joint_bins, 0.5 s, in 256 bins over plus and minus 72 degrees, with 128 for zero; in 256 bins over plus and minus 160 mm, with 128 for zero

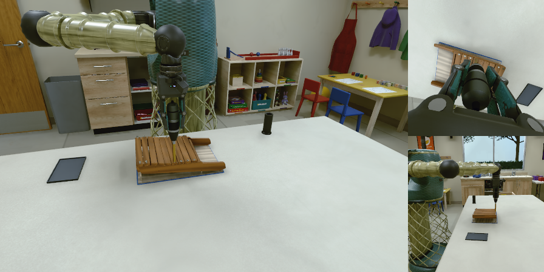R joints 91 31 88 99 90 88 -123, 749 -32 214, 0 0 -100, 19 -98 0, 35. Torso joints 668. Base. Camera 1463 4 517, -89 8 -45, 8 100 2

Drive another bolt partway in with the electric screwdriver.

129 128 128 128 129 128 128 58 128 128 128 128
